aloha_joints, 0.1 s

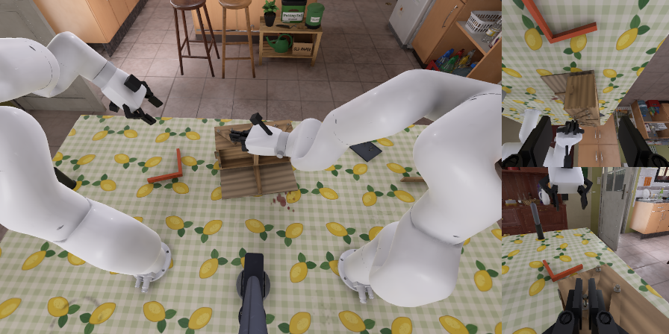R joints 60 7 -26 142 134 58 -155, 434 70 193, 30 94 -17, 95 -31 0, 6. L joints 21 -4 -40 120 31 78 61, 479 352 256, 0 -57 -82, 100 0 0, 75. Camera -89 3 796, 55 2 -83, 4 -100 0
[0.363, -0.074, -0.696, 2.090, 0.540, 1.361, 1.059, 0.84, 1.044, 0.127, -0.445, 2.472, 2.344, 1.008, -2.704, 0.07]

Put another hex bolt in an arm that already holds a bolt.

[0.363, -0.074, -0.696, 2.090, 0.540, 1.361, 1.059, 0.84, 1.043, 0.133, -0.444, 2.472, 2.347, 1.014, -2.707, 0.06]
